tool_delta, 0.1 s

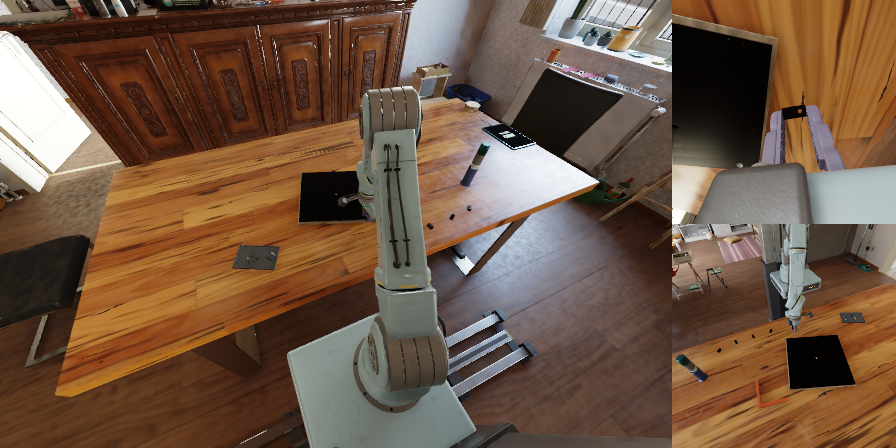R 110 672 609, 0 100 0, 45 0 -89, 23. Base. Camera 745, 0 77 64, 100 0 0

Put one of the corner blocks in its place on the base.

R515489499499516511477
